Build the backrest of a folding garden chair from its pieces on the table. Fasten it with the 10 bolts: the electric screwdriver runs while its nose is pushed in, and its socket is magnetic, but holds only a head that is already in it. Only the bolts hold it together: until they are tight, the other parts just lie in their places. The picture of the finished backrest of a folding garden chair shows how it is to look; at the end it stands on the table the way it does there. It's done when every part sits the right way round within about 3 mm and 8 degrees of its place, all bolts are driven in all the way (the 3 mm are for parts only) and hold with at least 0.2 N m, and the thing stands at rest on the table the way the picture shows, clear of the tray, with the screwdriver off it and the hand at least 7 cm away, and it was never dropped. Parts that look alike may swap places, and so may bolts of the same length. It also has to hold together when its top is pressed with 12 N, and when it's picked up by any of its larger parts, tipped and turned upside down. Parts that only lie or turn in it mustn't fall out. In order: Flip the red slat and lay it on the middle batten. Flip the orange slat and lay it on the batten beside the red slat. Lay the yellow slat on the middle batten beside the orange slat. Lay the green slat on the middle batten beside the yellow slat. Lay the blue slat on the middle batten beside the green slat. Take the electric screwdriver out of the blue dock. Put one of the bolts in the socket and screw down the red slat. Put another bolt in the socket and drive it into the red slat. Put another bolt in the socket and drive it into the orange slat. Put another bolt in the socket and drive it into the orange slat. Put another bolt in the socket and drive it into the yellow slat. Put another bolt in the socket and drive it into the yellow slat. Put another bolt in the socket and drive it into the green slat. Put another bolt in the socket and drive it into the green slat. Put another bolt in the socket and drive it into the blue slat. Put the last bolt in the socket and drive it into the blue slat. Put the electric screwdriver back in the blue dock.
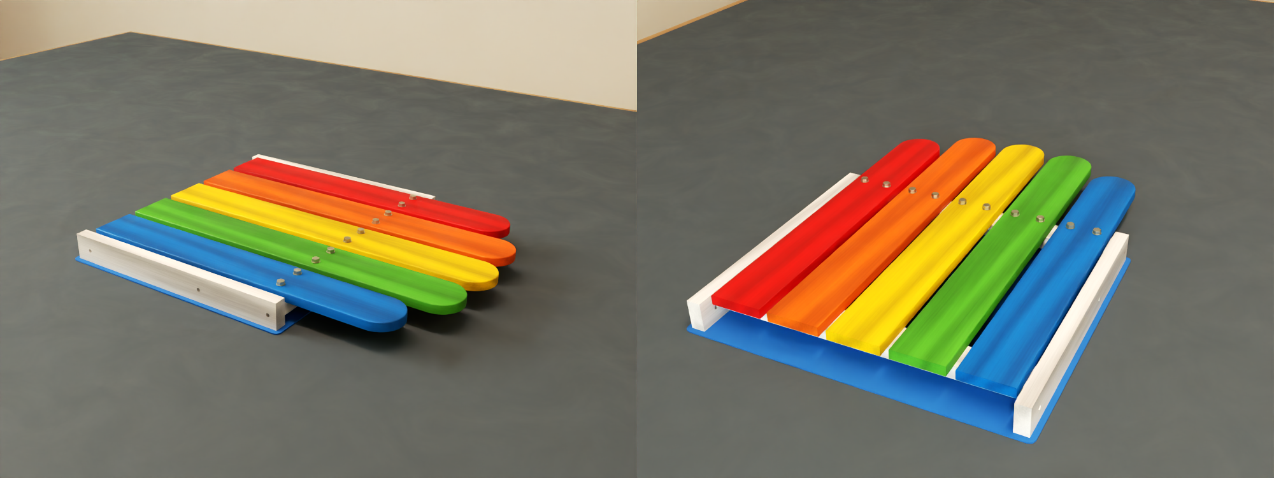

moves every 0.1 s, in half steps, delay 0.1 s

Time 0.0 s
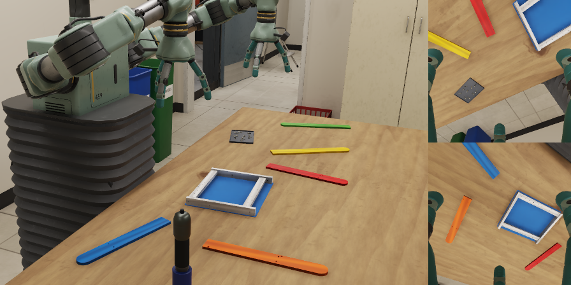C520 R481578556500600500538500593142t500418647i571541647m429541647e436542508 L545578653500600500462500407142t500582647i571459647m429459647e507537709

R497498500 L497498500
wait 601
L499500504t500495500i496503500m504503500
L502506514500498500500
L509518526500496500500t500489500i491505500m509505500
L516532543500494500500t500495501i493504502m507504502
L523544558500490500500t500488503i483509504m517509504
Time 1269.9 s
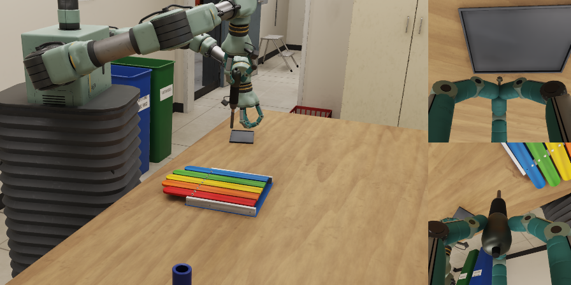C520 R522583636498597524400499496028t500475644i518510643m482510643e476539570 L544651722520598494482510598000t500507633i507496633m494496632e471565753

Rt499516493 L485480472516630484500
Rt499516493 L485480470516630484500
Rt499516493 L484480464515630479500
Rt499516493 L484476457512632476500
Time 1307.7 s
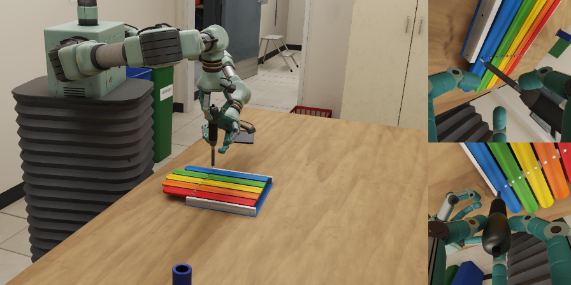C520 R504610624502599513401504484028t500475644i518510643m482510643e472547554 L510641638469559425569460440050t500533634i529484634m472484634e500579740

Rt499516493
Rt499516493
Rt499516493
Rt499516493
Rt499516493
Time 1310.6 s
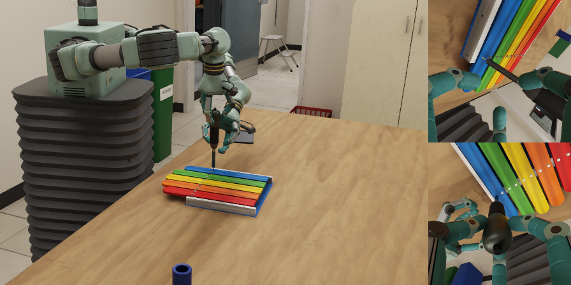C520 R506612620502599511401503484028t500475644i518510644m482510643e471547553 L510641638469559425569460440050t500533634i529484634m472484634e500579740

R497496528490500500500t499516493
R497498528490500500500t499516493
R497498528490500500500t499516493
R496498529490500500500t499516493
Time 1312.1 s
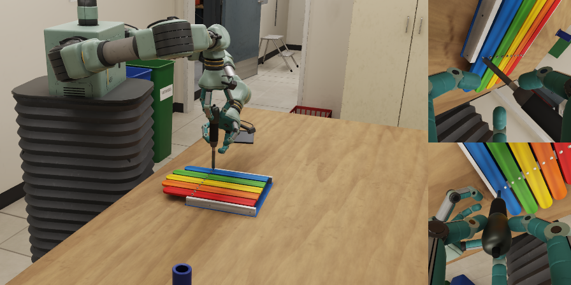C520 R505612630501600500401501484028t500475644i518510643m482510643e478545565 L510641638469559425569460440050t500533634i529484634m472484634e500579740

R498500499t499516493i487492493
Rt499516493
Rt499516493
Rt499516493
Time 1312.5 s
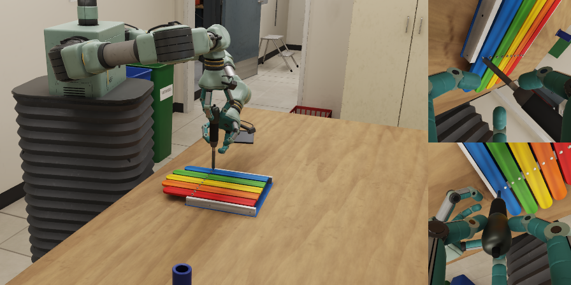C520 R505612629501600500401501484028t500475644i518510643m482510643e478547564 L510641638469559425569460440050t500533634i529484634m472484634e500579740

Rt499516493
Rt499516493
Rt499516493
Rt499516493
Rt499516493
Rt499516493
Rt499516493
Rt499516493
Rt499516493
Rt499516493i488492493
Rt499516493m517488490
Rt499516493
Rt499516493
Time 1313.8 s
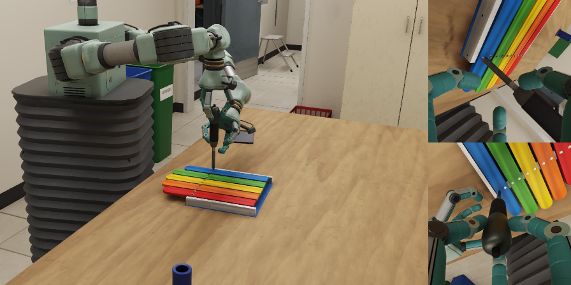C520 R505612629501600500401501484028t500475644i518509643m482510643e478547564 L510641638469559425569460440050t500533634i529484634m472484634e500579740

Rt499516493
Rt499516493
Rt499516493
Rt499516493
Rt499516493m516487490 L498496499
R497500500497498500500t499516493 L496490495
R498502499t499516493 L494484491
R498506499496498499500t499516493 L490476486
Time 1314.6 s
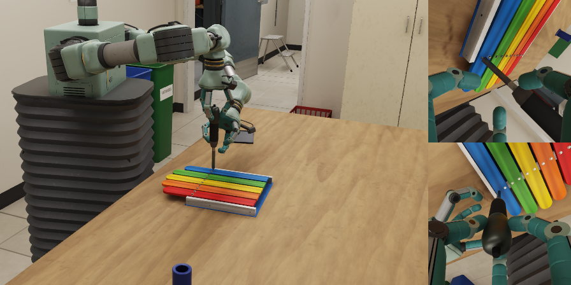C520 R505612629501600499401500483028t500475644i518509643m482510643e479547565 L510640637469559425569460440050t500533634i529484634m472484634e500578740

R498510499497500500500t499516493 L490472483
R497512500t499516493 L489468477
R498512499t499516493i487493494 L489470477
R497512498t499516493 L489474477
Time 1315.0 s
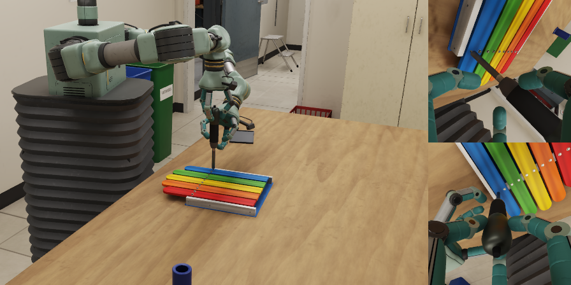C520 R505613629501600498401500483028t500475644i518509643m482510643e479547565 L508635634470559425569460440050t500533634i529484634m472484634e501574738

Rt499516493 L488482479
Rt499516493 L490490480
Rt499516493 L492494484
R497510500t499516493 L494498488
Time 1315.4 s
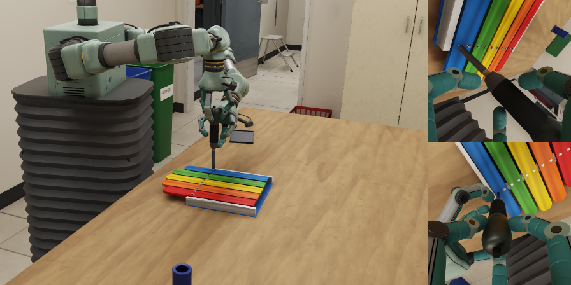C520 R505613629501600498401501483028t500475644i518510643m482510643e479547565 L506633630469559425569460440050t500533634i529484634m472484634e502573736

Rt499516493
Rt499516493 L497498498
R497510498t499516493
Rt499516493 Lt500495499i496502499m504502499
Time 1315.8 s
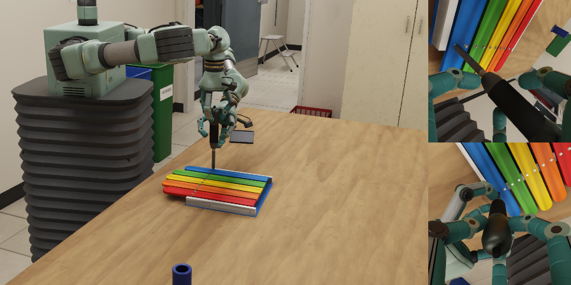C520 R505614629501600498401501483028t500475644i518510643m482510643e479547565 L506633629469559425569460440050t500533634i529484634m472484634e502573735

R497510498t499516493
Rt499516493 Li496502499
Rt499516493i487493493 Li497501499m502502499
Rt499516493
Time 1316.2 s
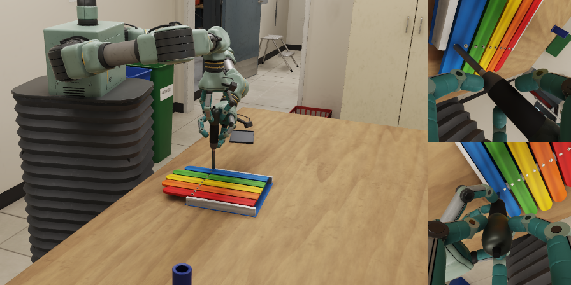C520 R505614629501600498401501483028t500475644i518510643m482510643e479547565 L506633629469559425569460440041t500528633i525486633m475486633e502573735

Rt499516493 Lt500499500
Rt499516493 Lt500494500i496503500m505502500
Rt499516493 Lt500495500
Rt499516493 Lt500496500i496503500m505502500
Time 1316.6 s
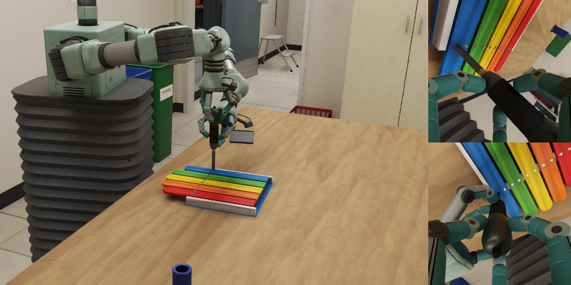C520 R505614629501600499401501483028t500475644i518510643m482510643e479547565 L506633629469559425569460440035t500525633i522487632m478487633e502573735

R497510498t499516493 Lt500500499i498502499m502501499
Rt499516493 Lt500495496i491506494m509505494
Rt499516493 Lt500490493i484509489m515509489
Rt499516493 Lt500489493i483509488m515509489
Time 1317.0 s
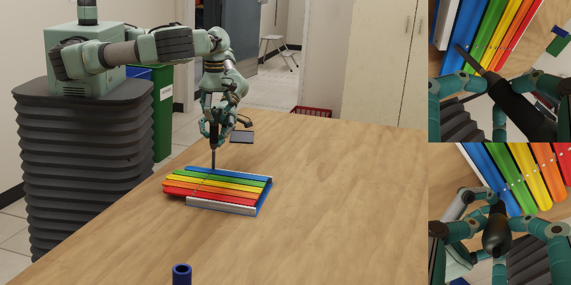C520 R505614629501600499401501483028t500475644i518510643m482510643e479547565 L506634629469559425569460440032t500524632i522488632m480488632e502573735

Rt499516493 Lt500490494i484509489m514508491
Rt499516493 Li484509490m513508492
Rt499516493 Lt500491495
R497510500t499516493i488492494 Li485508490m512508492
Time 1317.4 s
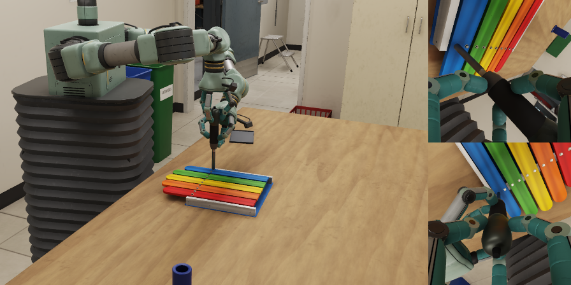C520 R505614629501600499401501483028t500475644i518510643m482510643e479547565 L506634629470559426569460440031t500523632i522488632m481488632e502573735

Rt499516493 L498496499
Rt499516493 Li485508491m511507493
R497510498t499516493 L498498499t500492496i486508492
R495510497t499516493
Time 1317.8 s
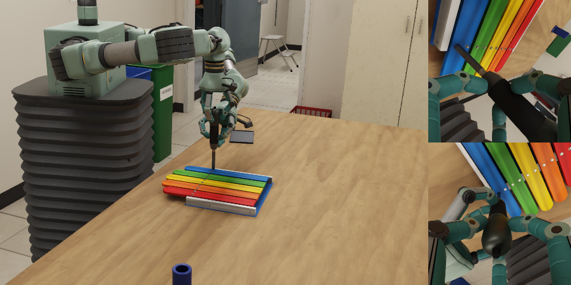C520 R506614629501600499401501483028t500475644i518510643m482510643e479548565 L506634630470559426569460440031t500523632i521488631m481488632e502573735

Rt499516493
Rt499516493 Li487507493
Rt499516493 Lm510507493
Rt499516493 L498498499t500493496
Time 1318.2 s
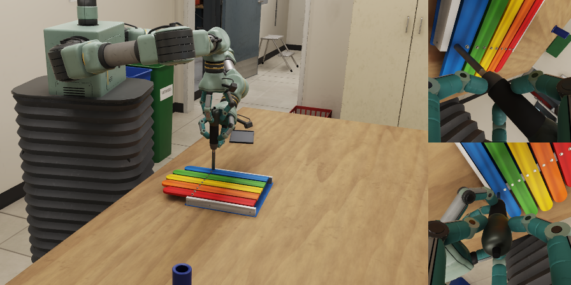C520 R506614629501600499401501483028t500475644i518510643m482510643e479548565 L506634629470559425569460440031t500523632i521488631m481488632e502573735

Rt499516493 Li488507493
Rt499516493m516488490
Rt499516493
Rt499516493
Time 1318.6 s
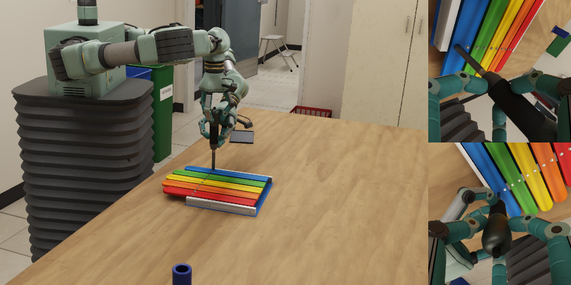C520 R506614629501600499401501483028t500475644i518510643m482510643e479548565 L506634629470559425569460440031t500523632i521488631m481488632e502573735

Rt499516493 L498498499
R497510498t499516493i484495493m512484491 L496500499i495504498m511509492
Rt499515493i482496493m510483492 Li498502500
Rt499516493 Lt500494496i498500501m509509493
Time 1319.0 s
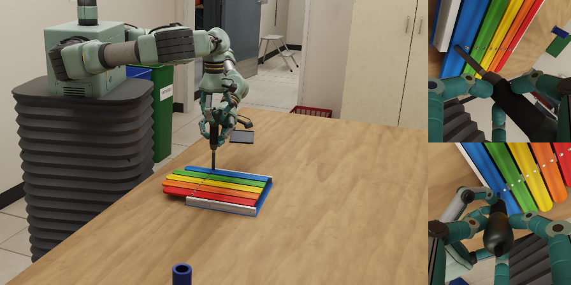C520 R505615629501600498402501483028t500475644i521509643m485512642e479548565 L506634629470559425569460440027t500524633i516492628m481488632e502573735

R498508499t499516493 Li498499502m507508494
Rt499515493 Lt500495496i499498502
R498508499t499515493i483495493m511483492 Lm506509494
Rt499515493 Li500497503m505509494
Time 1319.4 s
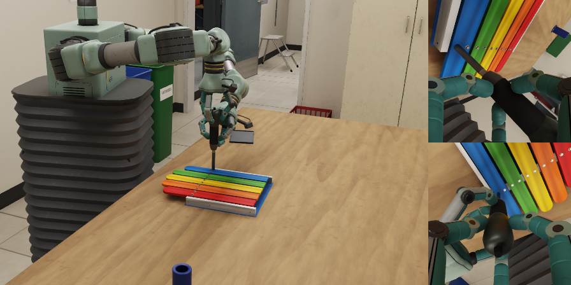C520 R506615629501600498402500483028t500475644i520509643m485512642e479548565 L506634630469559425569460440027t500524632i516492628m481488632e502573735

Rt499516493 Li501497503
Rt499516493 Li501496504
Rt499516493 L497500498m505510494
Rt499516493m511483491 Lt500494496
Ri483495493 Lm505511494
hold
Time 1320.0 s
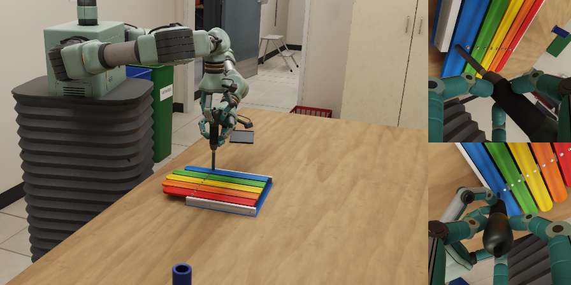C520 R505615629501600498402500483028t500475644i520510643m484511642e479548565 L506634630470559425569460440027t500524632i516492628m481488632e502573735

hold
hold
Rm511483492
Ri483495493
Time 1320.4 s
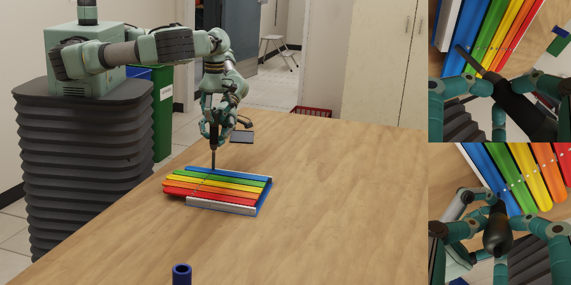C520 R506615629501600498402500483028t500475644i519510643m484511642e479548565 L506634630469559425569460440027t500524632i516492628m481488632e502573735

Lt500493495
Rm510482492
hold
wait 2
Ri483496493
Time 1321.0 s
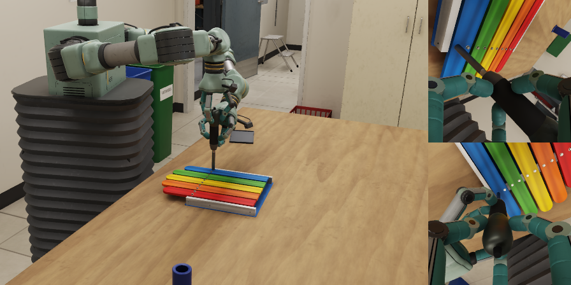C520 R505615629501600498402500483028t500475644i519510643m483511643e479548565 L506634630469559425569460440027t500524632i516492628m481488632e502573735

hold
Lt500494496i500497503m505506496
Lt500498498i500499501m502503498
R497506498 L498502499t500501500i501500500m499500500
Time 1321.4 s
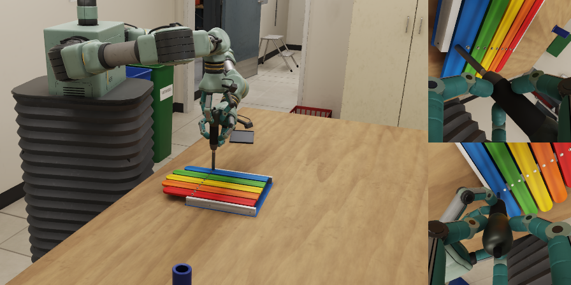C520 R505615629501600498402500483028t500475644i518511643m483511643e479548565 L506634630469559425569460440027t500524632i516492628m481487632e502573735

L498504499t500503500i502499500m498500500
R496504499i485493493 L501508498t500501500i500499500m499500500
Ri487492493m514485491 L502516494t500502500i502498500m498500500
L504524488t500503500i503498500m497499500
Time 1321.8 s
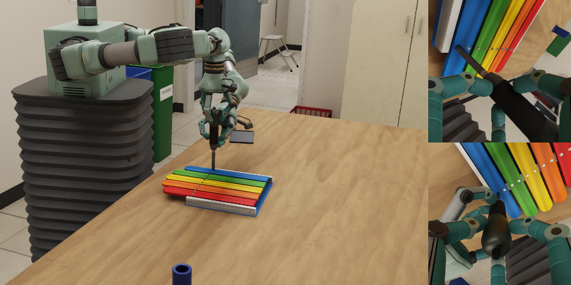C520 R505615629501600499401500483028t500475644i515512642m479508643e479548565 L507635630469559425569460440031t500526632i517492628m479486631e502575735

R497502500i489491493m516487491 L503532482t500508503i514491509m489495507
L502536480t500512510i520488518m480490516
Rt499516493 L503532482t500523514i524485517m475488514
R498502499t499516493m517487491 L499528487t500526510i523486509m479489507
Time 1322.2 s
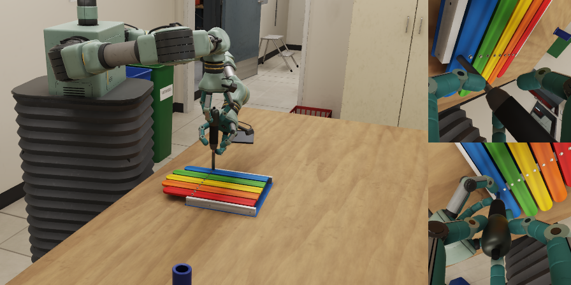C520 R505614629501600499401500483028t500475644i515512642m479508643e479548565 L507641627469559425569460440061t500536639i532482641m464478643e502580731

R498500499t499516493i489490494m517488491 L499520494t500519505i515490503
Rt499516493 L495514497m495497500
R496496499t499516493i490490493 L497506500
R496492499t499516493m517488491 L497502500t500502499i502499500
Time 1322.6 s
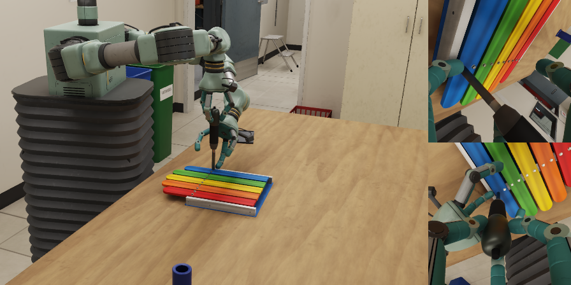C520 R505614629500600499401500483028t500475644i516511643m480509643e479547565 L507645625469559425569460440102t500559647i551471647m448470647e502582730

R496488499t499516493i489490493 Lt500501500e501498496
R496484499t499516493 L499498502t500495500i497502500m502501500
R494474498t499516493i489490493 L499492504t500494500i496502500m504502500
R492464497t499516493 L500486510t500492500i494504500m506503500
